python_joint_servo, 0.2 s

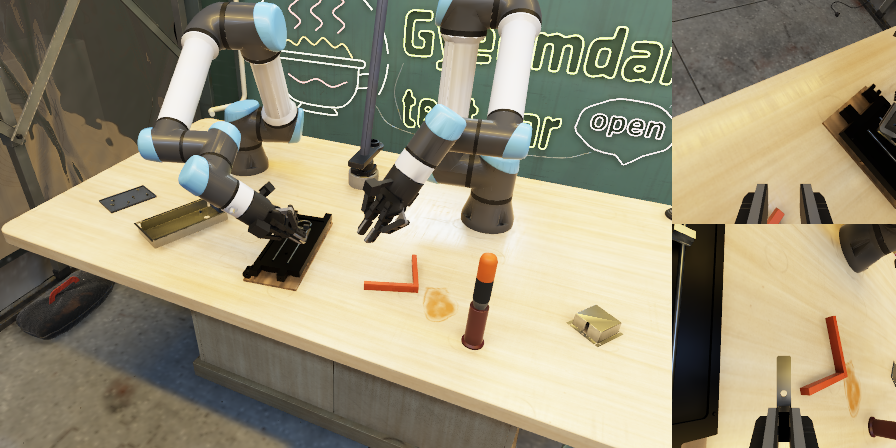R joints 17 32 87 97 46 -7, 539 48 135, -46 59 -66, -8 72 69, 7. L joints -7 -5 128 140 62 -31, 539 234 202, 33 -43 -84, -51 -83 22, 21. Camera 1407 564 811, -76 -36 -54, -43 90 0
right.servo_j([0.304, 0.562, 1.518, 1.700, 0.795, -0.124])
right.gripper.move(0.007)
left.servo_j([-0.131, -0.092, 2.235, 2.452, 1.087, -0.543])
left.gripper.move(0.021)

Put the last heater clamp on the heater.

right.servo_j([0.355, 0.515, 1.556, 1.818, 0.972, -0.266])
right.gripper.move(0.000)
left.servo_j([-0.076, -0.071, 2.110, 2.227, 1.293, -0.345])
